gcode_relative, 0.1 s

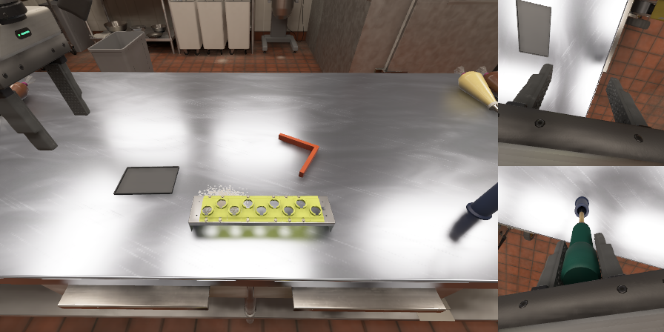R 421 -550 313, 3 2 -100, 50 -87 0, 34. L 375 254 282, 0 0 -100, -100 0 0, 70. Base. Head 0 45. Camera 122 0 451, 71 0 -71, 0 -100 0

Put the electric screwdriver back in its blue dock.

T1 G91 G1 X0.1 Y-0.1 Z-1.5 A0.0 B0.0 C0.0 S24.6
